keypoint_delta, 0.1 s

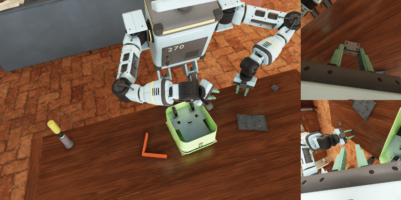R 196 834 692, 66 64 39, -49 76 -42, 24. L 401 1054 871, -2 100 -2, 87 1 -49, 36. Base. Camera 1862, -10 77 63, 99 13 0

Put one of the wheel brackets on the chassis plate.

R500500500 L494464490437497497502496464 B500500500
